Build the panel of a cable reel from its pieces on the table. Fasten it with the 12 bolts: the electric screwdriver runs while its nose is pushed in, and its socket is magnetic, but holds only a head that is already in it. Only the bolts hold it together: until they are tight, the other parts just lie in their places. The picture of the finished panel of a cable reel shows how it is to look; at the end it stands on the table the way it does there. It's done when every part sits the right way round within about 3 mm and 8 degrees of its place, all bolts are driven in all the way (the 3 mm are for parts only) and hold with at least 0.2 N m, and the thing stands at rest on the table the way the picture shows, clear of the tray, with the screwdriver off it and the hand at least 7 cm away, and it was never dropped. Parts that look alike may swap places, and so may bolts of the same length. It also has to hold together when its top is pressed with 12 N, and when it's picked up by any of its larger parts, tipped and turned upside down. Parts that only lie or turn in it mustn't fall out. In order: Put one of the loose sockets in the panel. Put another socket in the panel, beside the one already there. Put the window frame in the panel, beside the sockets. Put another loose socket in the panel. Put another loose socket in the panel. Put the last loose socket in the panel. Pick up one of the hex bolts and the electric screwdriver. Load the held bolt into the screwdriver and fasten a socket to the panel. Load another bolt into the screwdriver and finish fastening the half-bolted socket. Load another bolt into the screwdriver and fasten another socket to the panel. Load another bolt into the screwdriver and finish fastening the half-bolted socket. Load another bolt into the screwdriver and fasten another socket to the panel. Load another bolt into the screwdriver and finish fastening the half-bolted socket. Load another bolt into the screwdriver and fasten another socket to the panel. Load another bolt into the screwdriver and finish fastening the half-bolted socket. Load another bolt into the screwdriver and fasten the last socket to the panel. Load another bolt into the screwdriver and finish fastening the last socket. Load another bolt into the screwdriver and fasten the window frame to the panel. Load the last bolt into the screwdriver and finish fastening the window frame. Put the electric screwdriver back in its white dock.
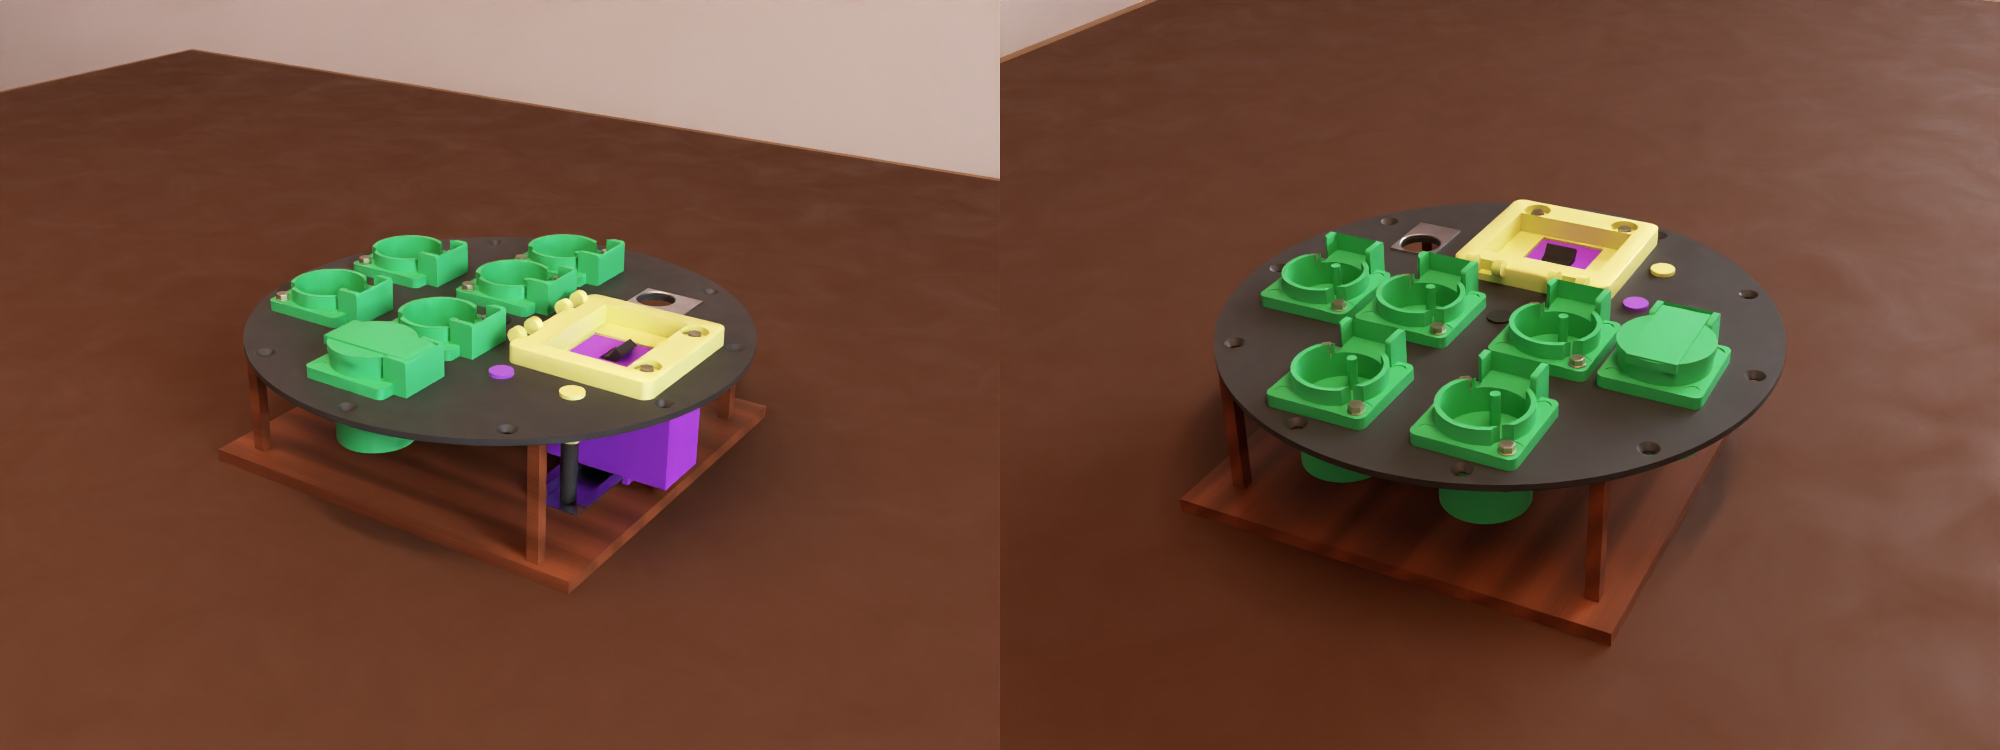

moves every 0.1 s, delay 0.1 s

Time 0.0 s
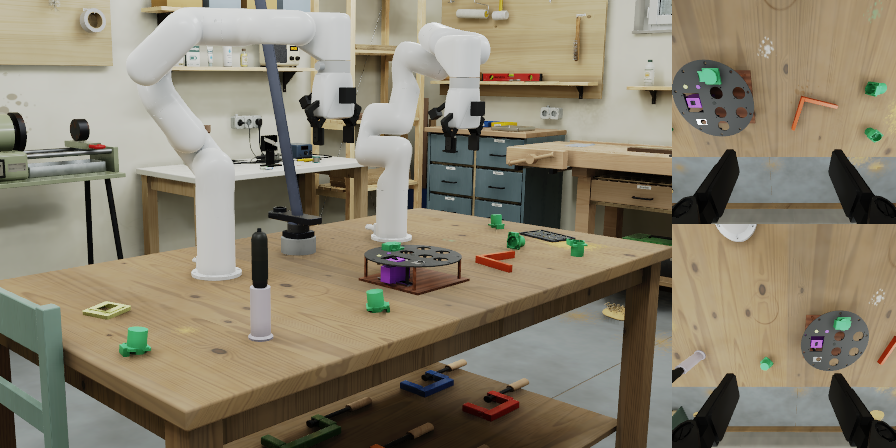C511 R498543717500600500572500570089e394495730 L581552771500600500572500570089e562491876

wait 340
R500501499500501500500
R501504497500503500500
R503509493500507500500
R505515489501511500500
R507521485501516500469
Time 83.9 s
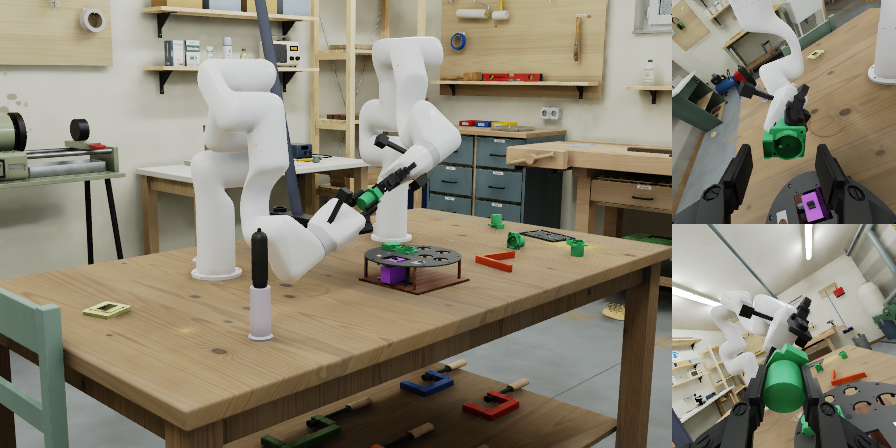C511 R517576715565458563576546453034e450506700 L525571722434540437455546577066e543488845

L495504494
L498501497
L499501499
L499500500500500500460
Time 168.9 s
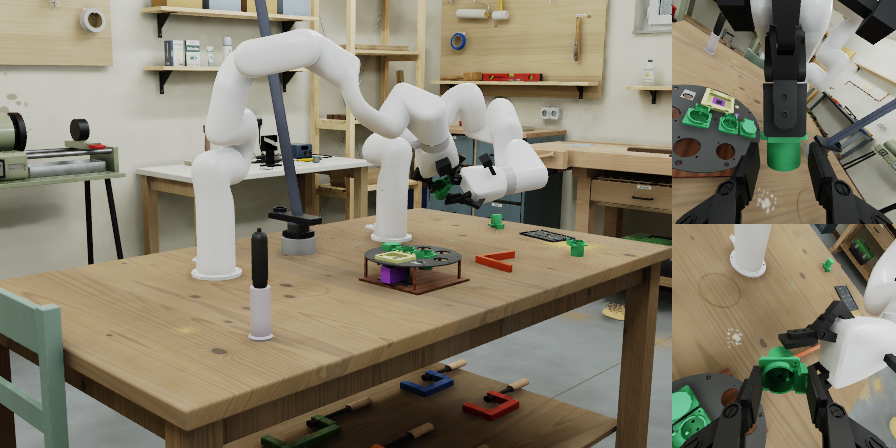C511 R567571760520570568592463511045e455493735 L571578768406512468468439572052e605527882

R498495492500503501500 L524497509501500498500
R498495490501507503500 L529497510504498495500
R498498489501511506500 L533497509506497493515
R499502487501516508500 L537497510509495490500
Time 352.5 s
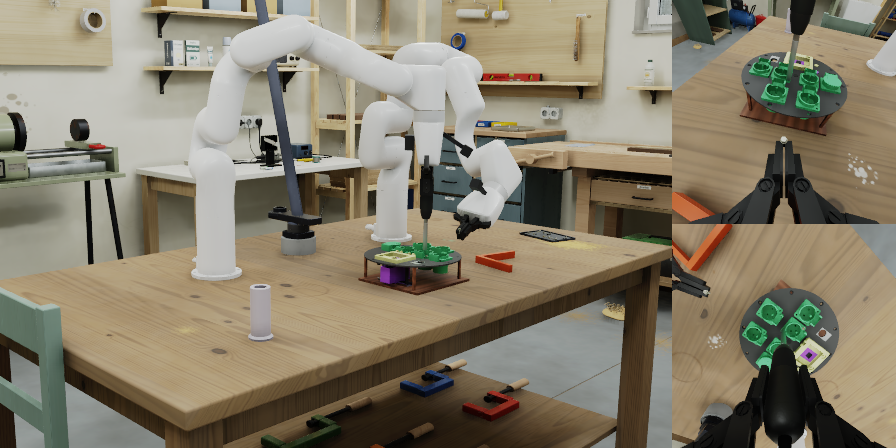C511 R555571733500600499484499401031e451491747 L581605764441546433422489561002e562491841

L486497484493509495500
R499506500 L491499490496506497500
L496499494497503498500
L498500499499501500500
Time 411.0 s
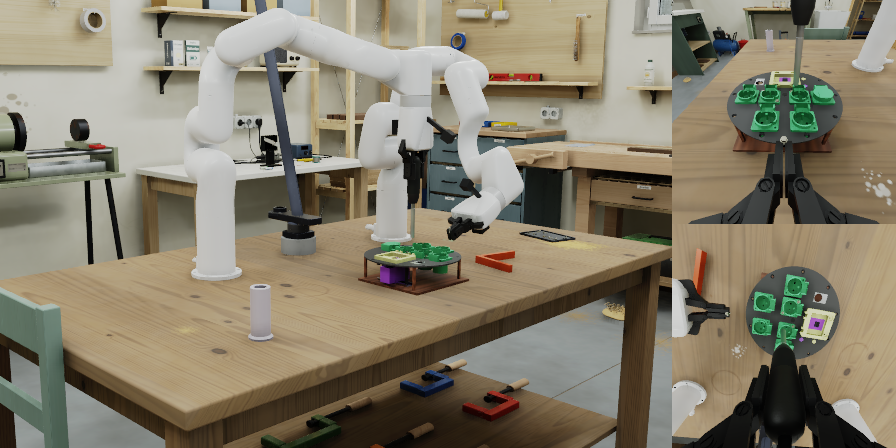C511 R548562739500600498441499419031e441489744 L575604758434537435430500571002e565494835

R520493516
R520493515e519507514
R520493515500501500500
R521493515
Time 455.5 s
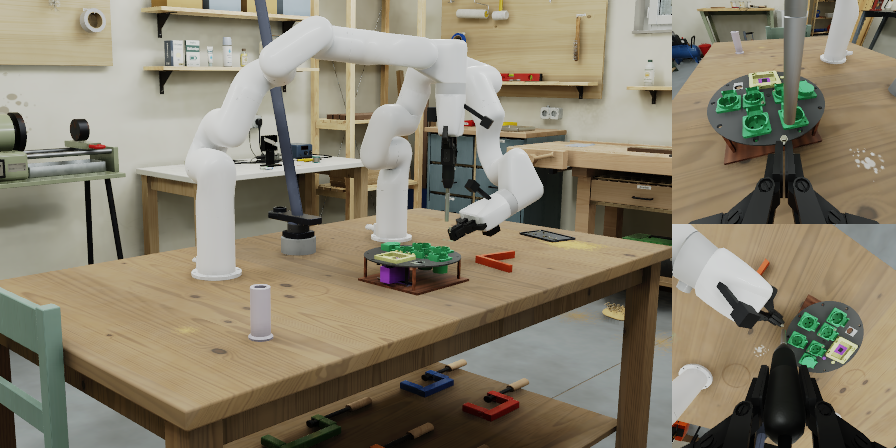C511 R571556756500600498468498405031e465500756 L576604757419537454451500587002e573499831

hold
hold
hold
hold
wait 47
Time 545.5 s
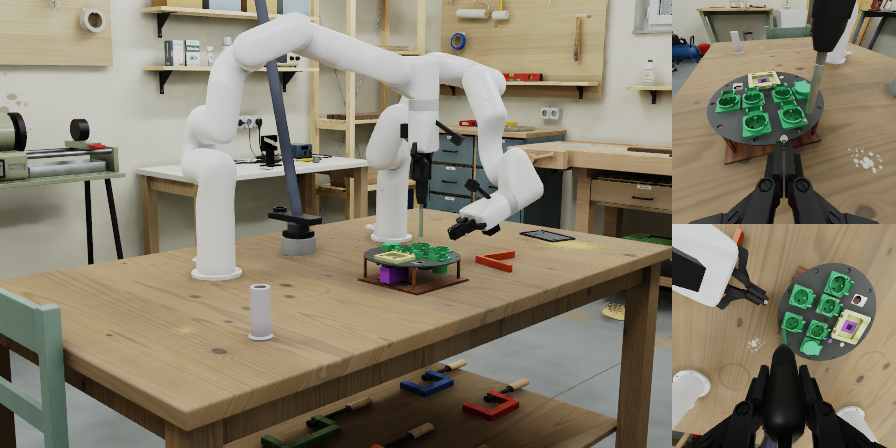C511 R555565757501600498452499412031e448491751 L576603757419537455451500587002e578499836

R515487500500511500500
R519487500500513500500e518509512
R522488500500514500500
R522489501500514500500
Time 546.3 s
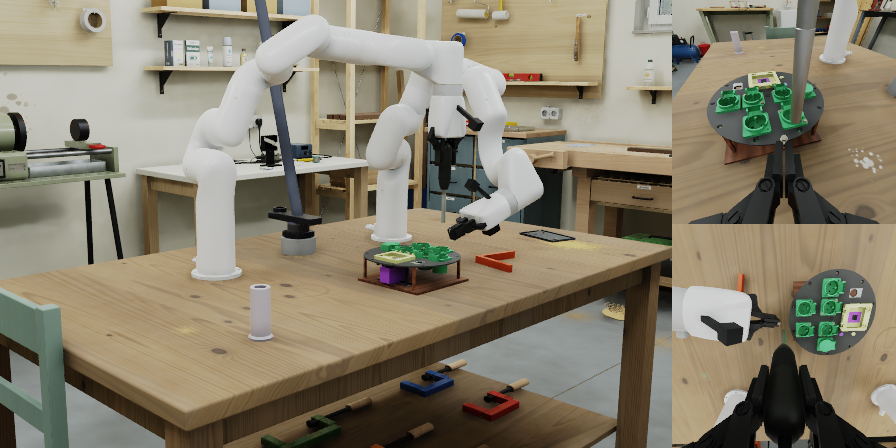C511 R570556757500600498425499434031e463499758 L576603757419537455451500587002e578499836

R503498500
R501499500
hold
hold
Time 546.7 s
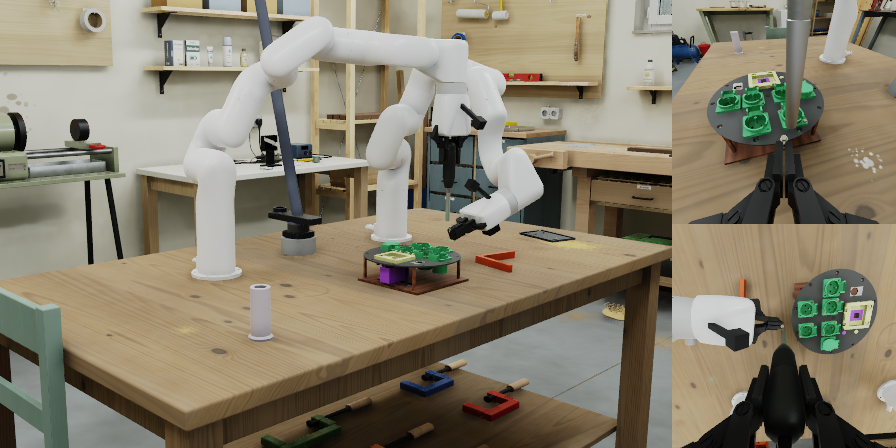C511 R572555757500600498423498437031e466501758 L576603757419537455451500587002e578499836

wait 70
R501501499
R503504498
R503507498500501500500
R503507499
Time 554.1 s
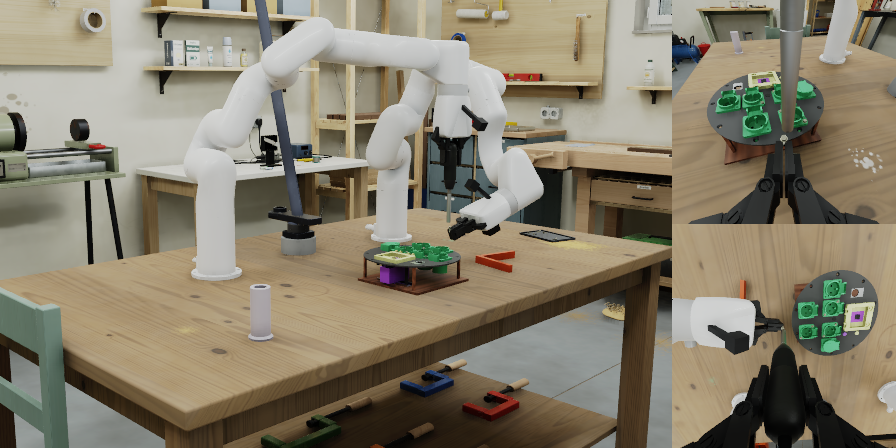C511 R572557756500600498423498437031e466501758 L576603757419537455451500587002e578499836

R502505500
R501504500500499500500
R500502500500497500500
R499501500500496500500
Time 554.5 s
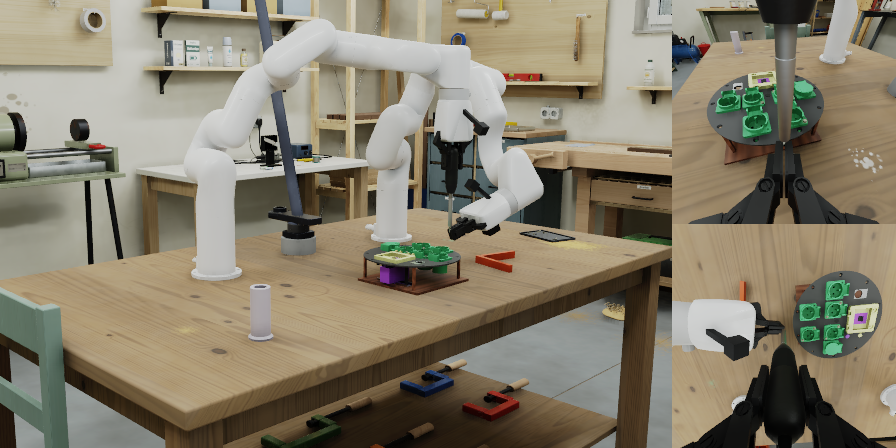C511 R573559756500600498423499436031e467502758 L576603757419537455451500587002e578499836

R500501499500497500500
R500500500500499500500
R501500501500503500500
R500499501500507500500
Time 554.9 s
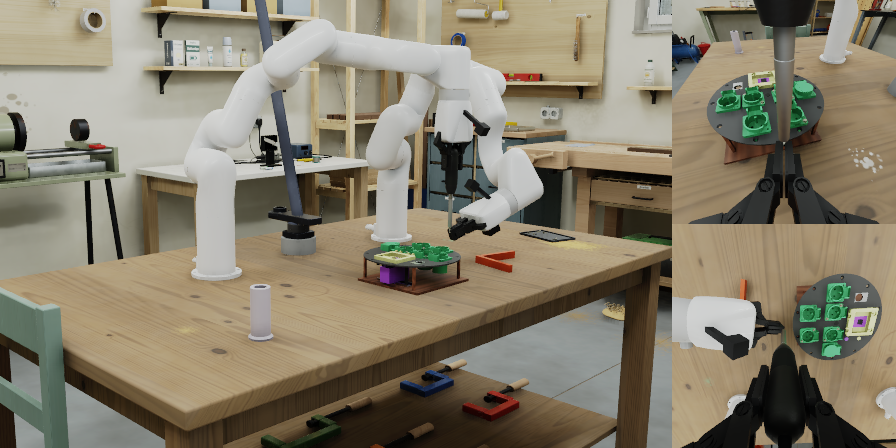C511 R573559756500600498425499434031e467501758 L576603757419537455451500587002e578499836

R500499501500507500500 L500499500
R499498501500505499500
R500499501500501499500
R500499500501497500500
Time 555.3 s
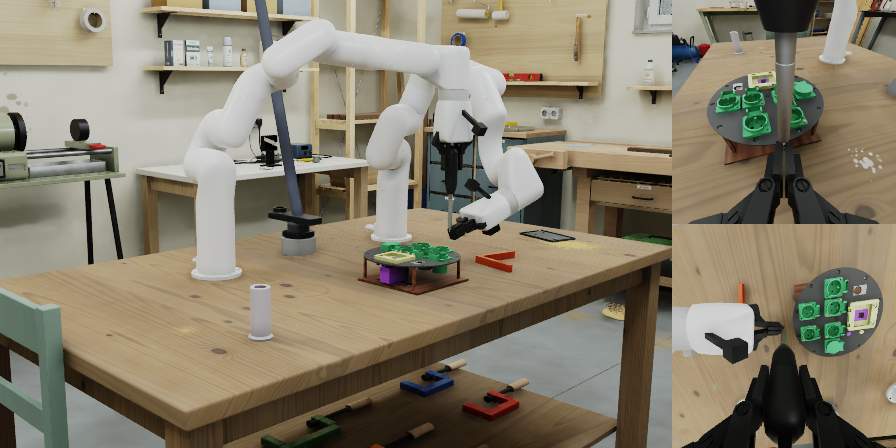C511 R573559756500600497419499441031e466501759 L576603758419537455451500587002e578499836

R500499499501496500500
R500499499 L500500500
R501500500500499500500
hold
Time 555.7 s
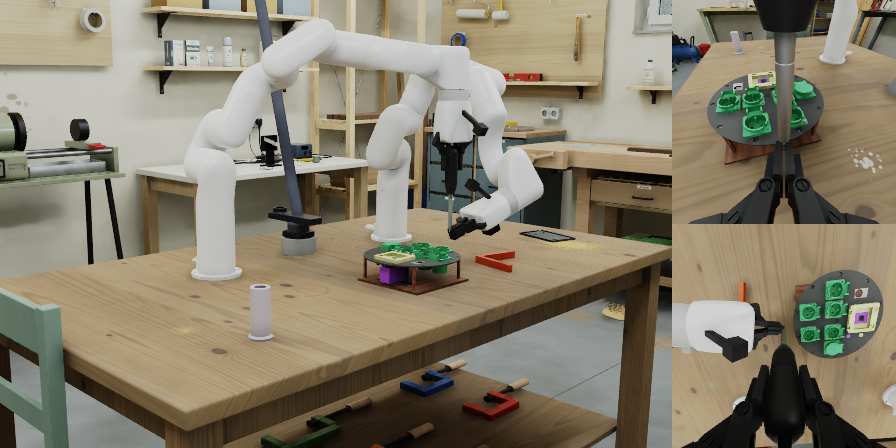C511 R573559756500600498422499438031e466501758 L576603758419537455451500587002e578499837

hold
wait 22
L500500500500500500514
L500500500500500500503
hold
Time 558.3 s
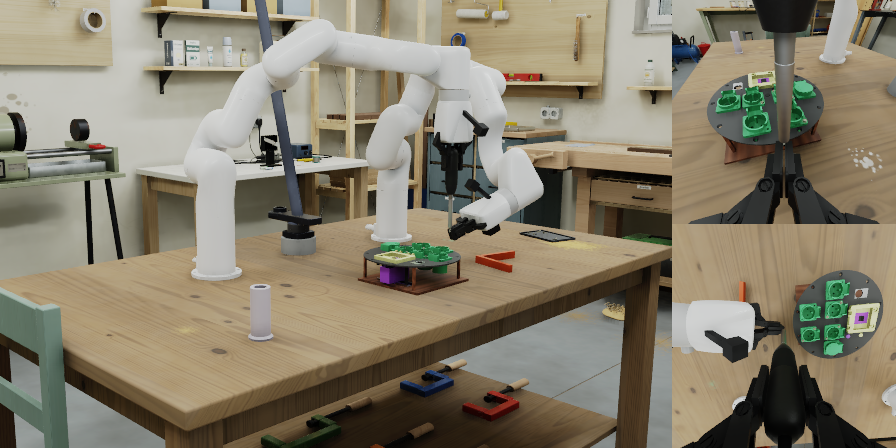C511 R573560756500600498422499437031e467501758 L576603758419537455451500587007e578499836

hold
hold
hold
hold
hold
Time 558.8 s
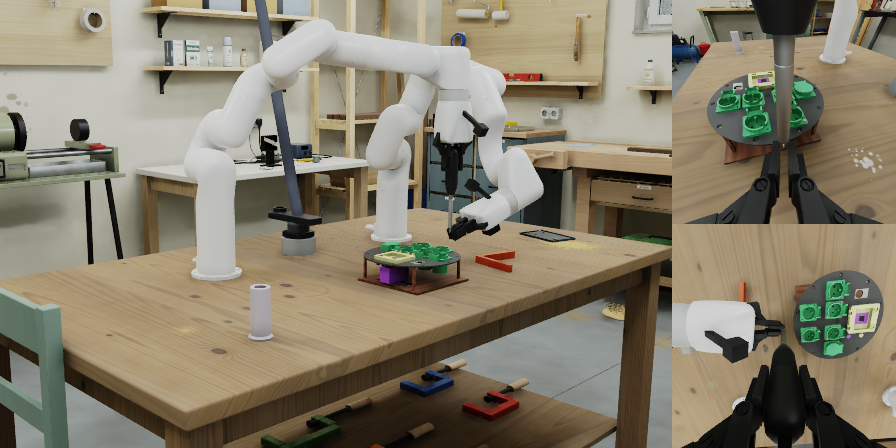C511 R573560756500600498422499437031e466501758 L576603758419537455451500587008e578499836

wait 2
R499498500
R498497499 L502499500
R498496499 L504498501
R497495498 L507497504500499500500
R496494497 L509497506
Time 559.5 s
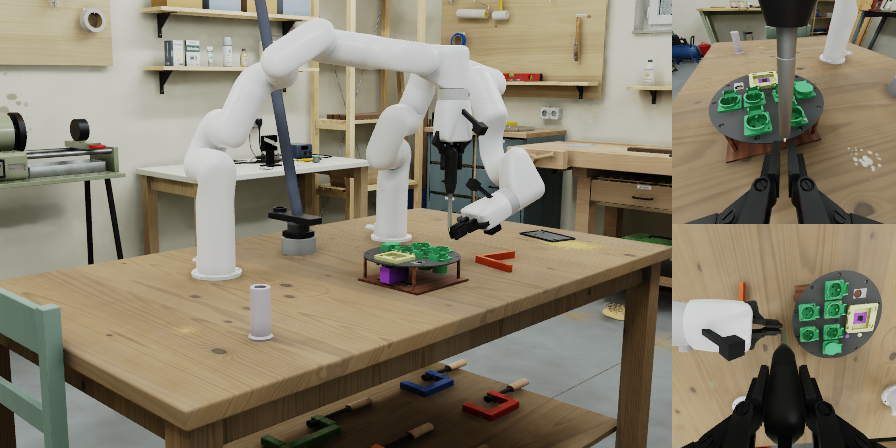C511 R572559756500600498422499437031e466501758 L577603758419537455451500587008e578499837

R495495492 L512497509503496501500
R494498487 L516498512506493503500
R493502481 L519500516508489505500
R493503477 L520502520511485506500
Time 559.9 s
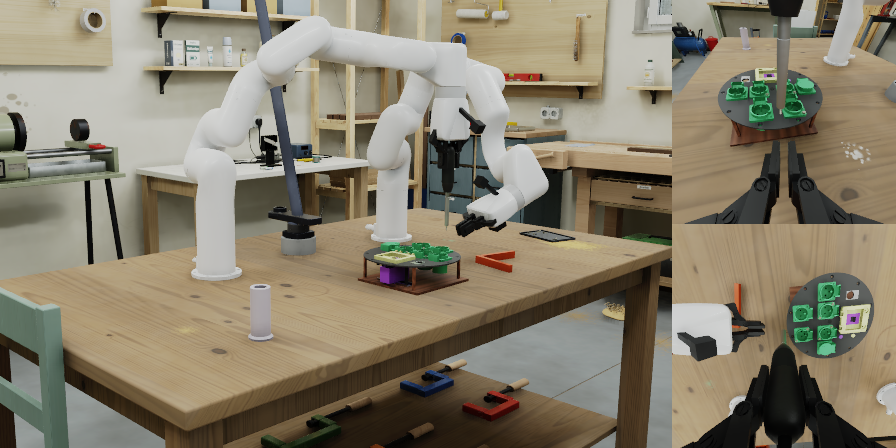C511 R570558752500600498422499437031e464499757 L583602762422538451444493583008e578498839

R492507474 L523504524513482507500
R492509474 L525504526514481508500
R492509474 L526505528515479508500
R493507478 L526504526515479508500
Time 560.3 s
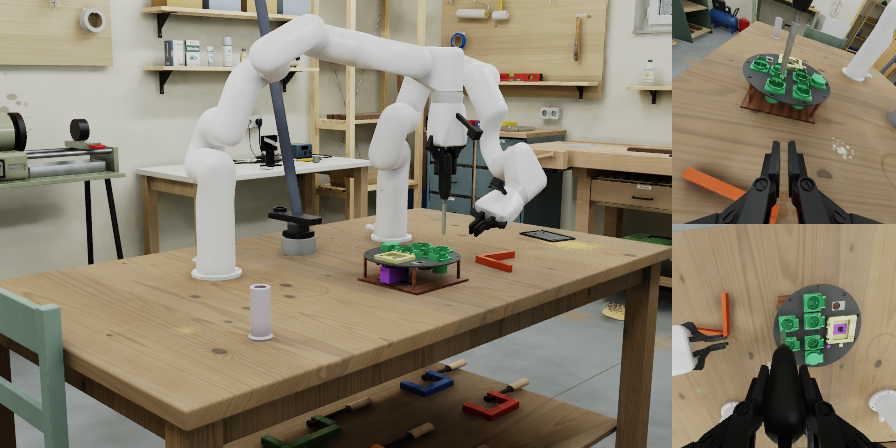C511 R567561740500600498422499437031e461497754 L594603773433541438426472561008e576496844

R496504486 L525505527516480508500
R497503491 L527505528516479508500
R498501495 L526504528515479508500
L525505527515480508500
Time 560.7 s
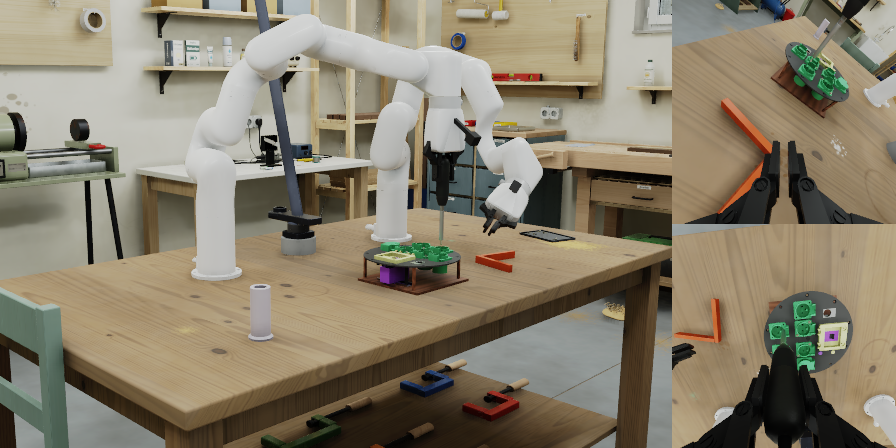C511 R565563735500600498422499437031e459496752 L605606785448549430417451527008e572493848

L525504526516480507500
R500499500 L526503528516479507500
L526505528515479508500
L526507527515480508500
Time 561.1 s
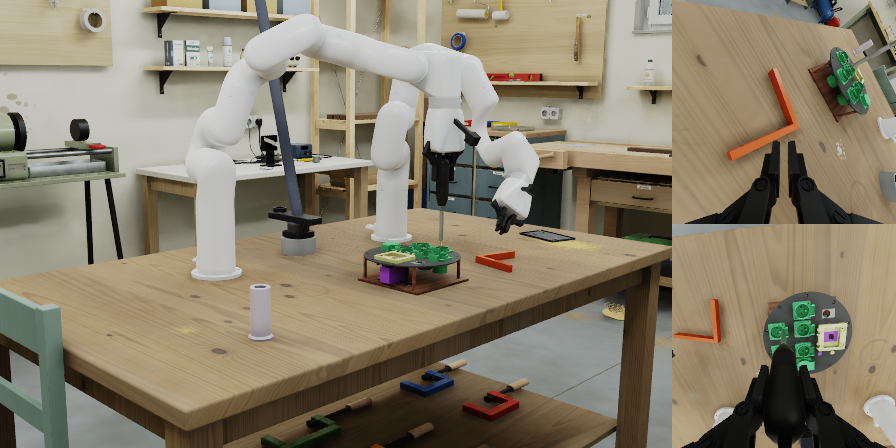C511 R565563734500600498422499437031e459496752 L616607797464561429421440489008e568491852

L526506528516480508500
L526504528516479507500
L525505527516480507500
L525506527515480508500
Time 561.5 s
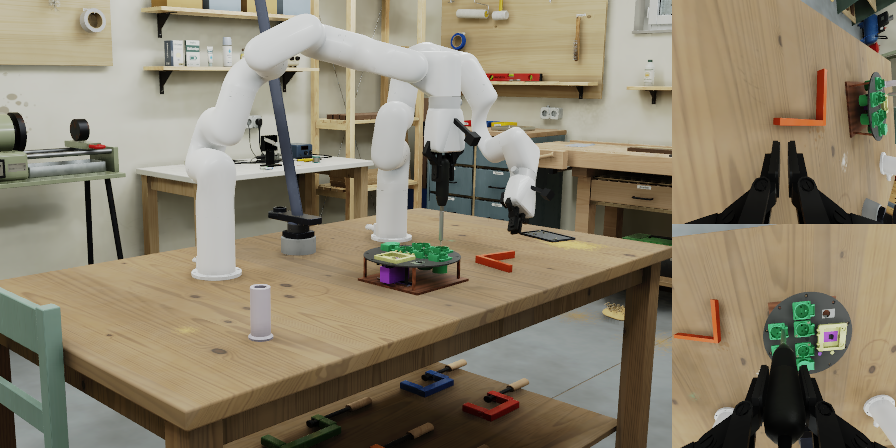C511 R565563734500600498422499437031e459496752 L627610809477573436438438452008e566491853

L526506527515480508500
L525506528516479508500
L525504527516480507500
L525505528516479508500
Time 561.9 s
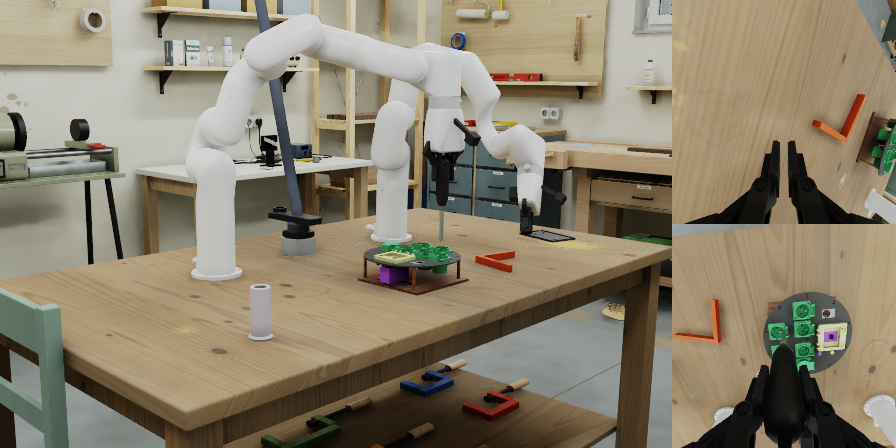C511 R565563734500600498422499437031e459496752 L638612821485584448465446424008e567491854

L525504528516479508500
L524504528516480508500
L525504528516479508500
L524505529516479508500
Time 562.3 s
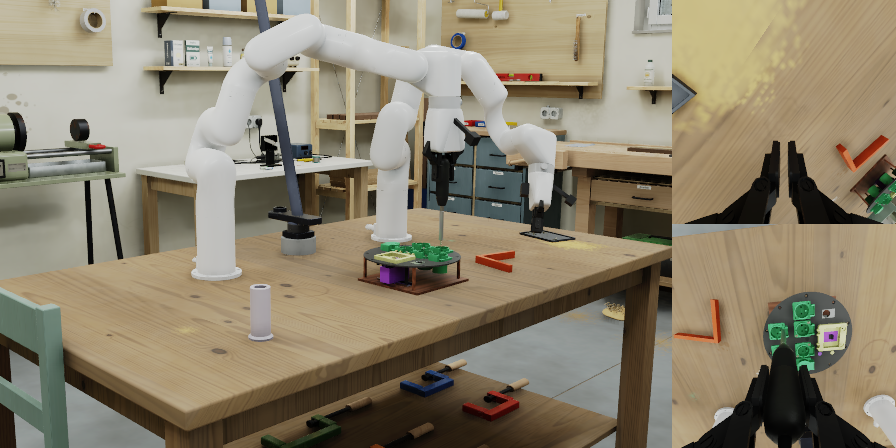C511 R565563734500600498422499437031e459496752 L649614833488593464497464407008e571493852

L524505529516479508500
L523504528515480507500
L521504525514482507500
L518503522512485506500
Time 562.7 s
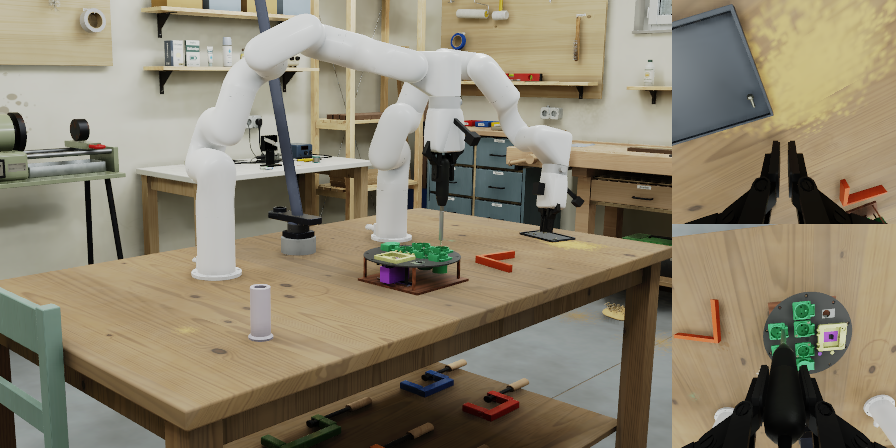C511 R565563734500600498422499437031e459496752 L658616844486597480525484405008e579497849

L513502513508490504500
L508502509506493503500
L504501506
L502500501501499500500
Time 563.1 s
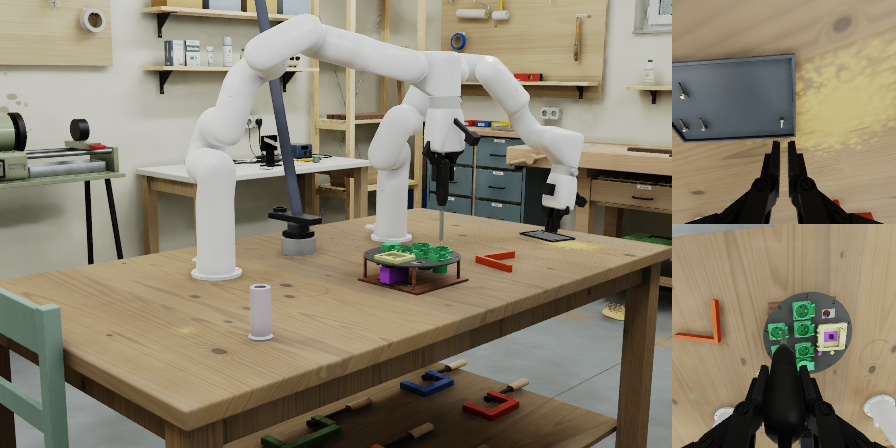C511 R565563734500600498422499437031e459496752 L664617851481598490542499409008e585501847

L500500501
hold
hold
hold
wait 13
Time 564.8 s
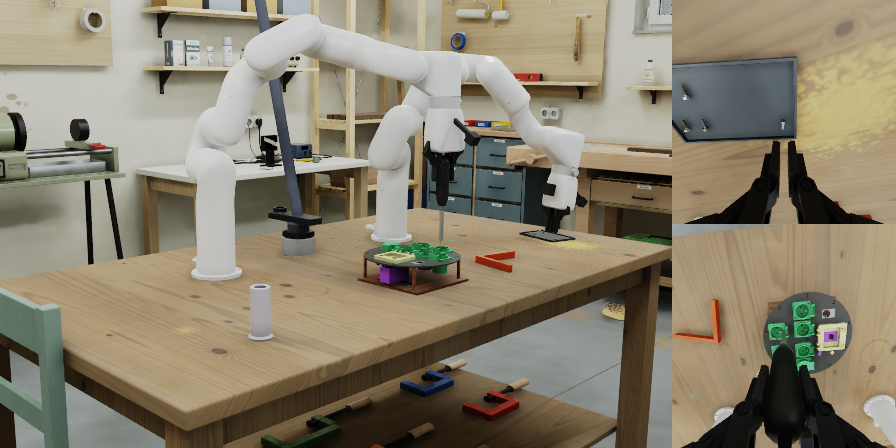C511 R565563734500600498422499437031e459496752 L664617851481598491543500410008e585501846

hold
hold
hold
hold
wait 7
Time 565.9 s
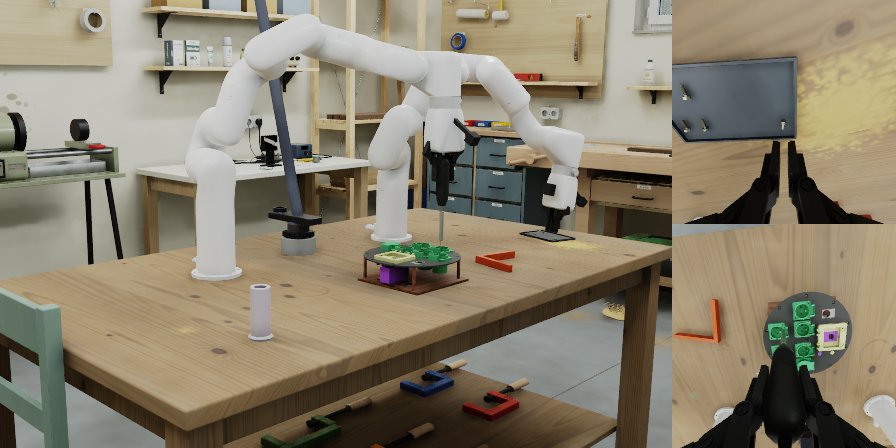C511 R565563734500600498422499437031e459496752 L664617851481598491543500410008e585501846

hold
hold
hold
hold
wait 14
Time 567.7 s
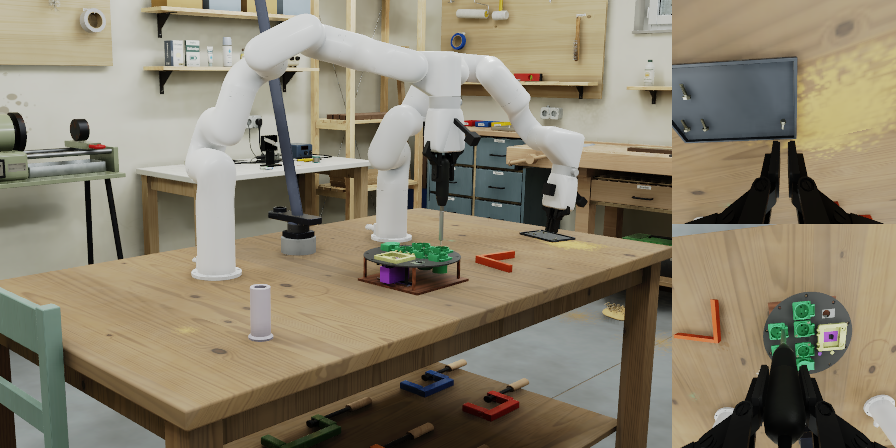C511 R565563734500600498422499437031e459496752 L664617851481598491543500410008e585501846

hold
hold
hold
hold
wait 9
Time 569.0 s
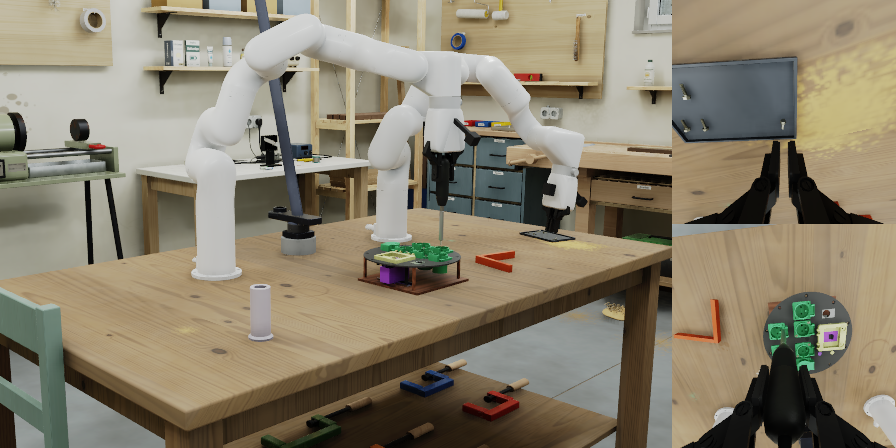C511 R565563734500600498422499437031e459496752 L664617851481598491543500410008e585501846

hold
hold
hold
hold
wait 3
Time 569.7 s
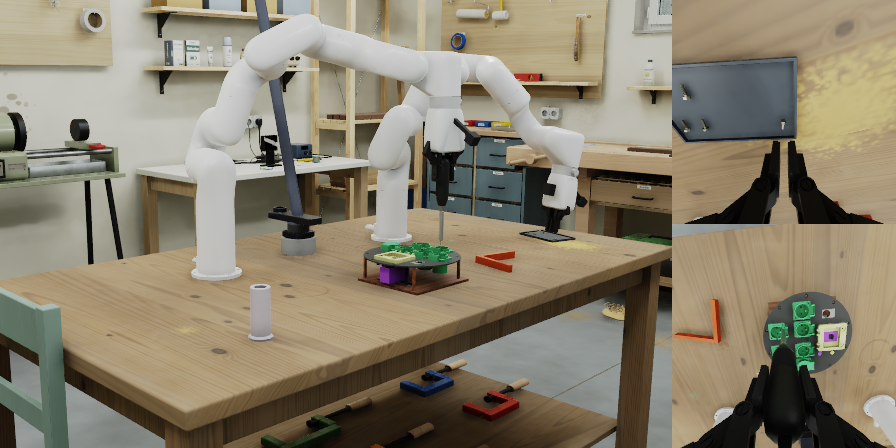C511 R565563734500600498422499437031e459496752 L664617851481598491543500410008e585501846

hold
hold
hold
hold
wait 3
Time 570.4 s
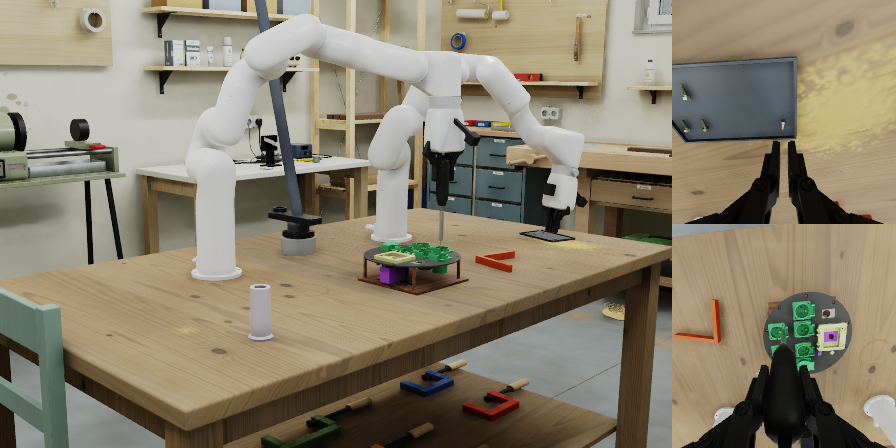C511 R565563734500600498422499437031e459496752 L664617851481598491543500410008e585501846

hold
hold
hold
hold
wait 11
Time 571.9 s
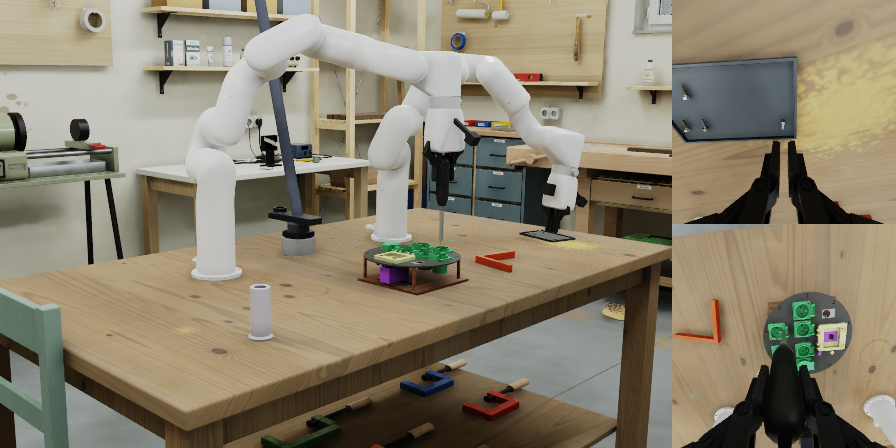C511 R565563734500600498422499437031e459496752 L664617851481598491543500410008e585501846

hold
hold
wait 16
R501500500 L500501500500500501500
R502504499 L501503500499499502500
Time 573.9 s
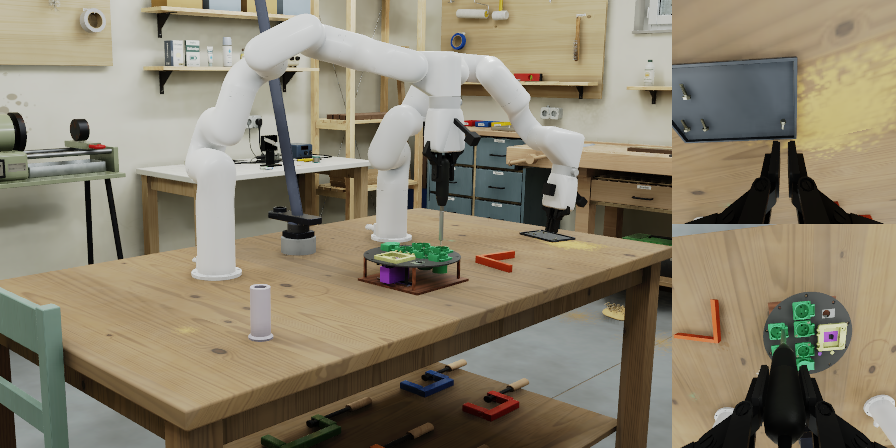C511 R565563734500600498422499437031e459496752 L664617851481598491543500410008e585501846

R502508498 L501507501498498503500
R502509498 L502510502498498504500
R502507499 L501511501498498504500
R501505500 L501509500
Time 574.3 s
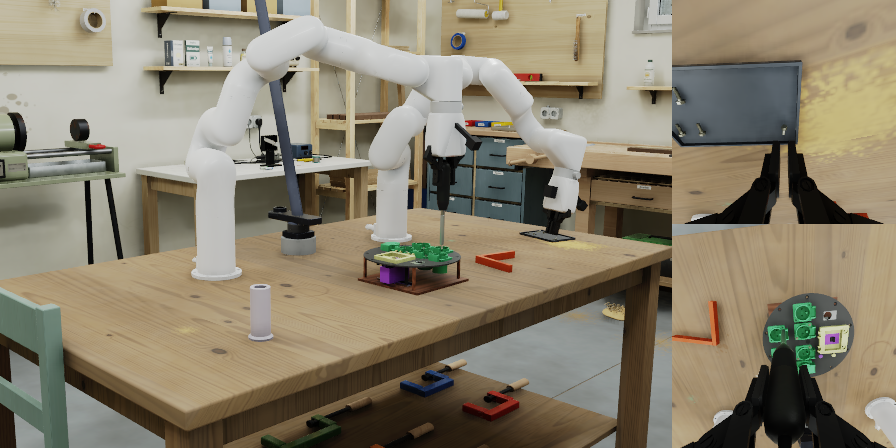C511 R565566734500600498422499438031e460496752 L665620852477597489545500411008e589504846

R500503500e501501504 L501507501
R501502500 L500505499
L500503499
hold
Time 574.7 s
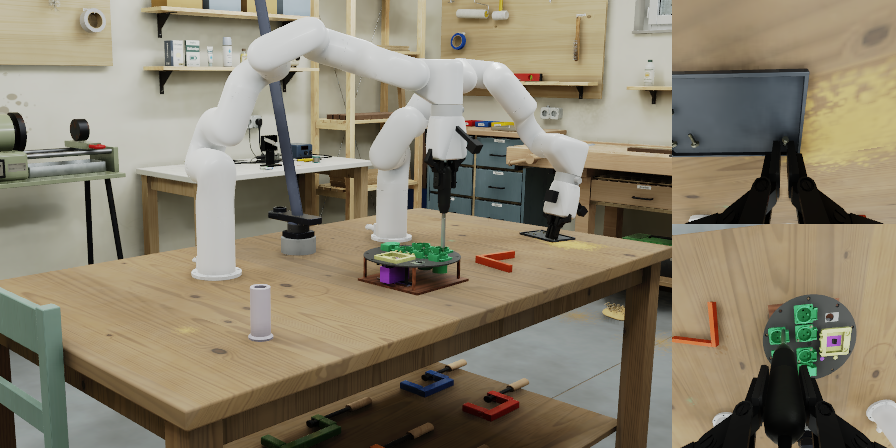C511 R566568734500600498422499437031e461497753 L665623852476596487546500411008e591506846

hold
L500502499
hold
hold
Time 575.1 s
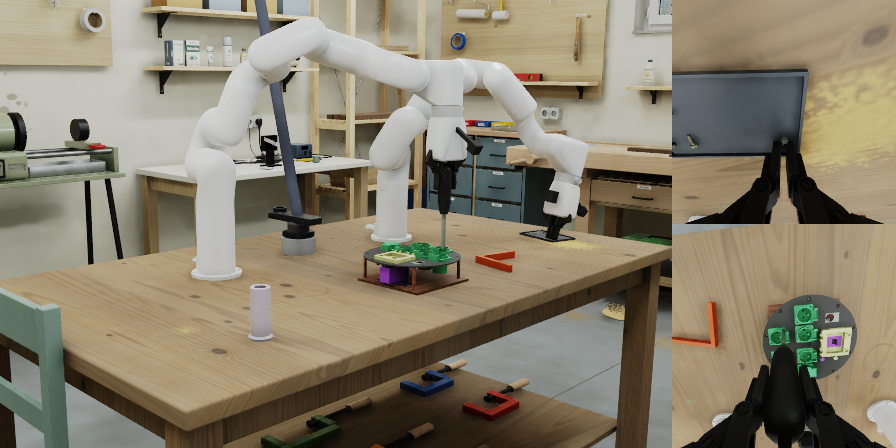C511 R566568734500600498422499437031e461497753 L665623852476596487546500411007e591506846

hold
hold
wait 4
L500501499500500501495
R500500500
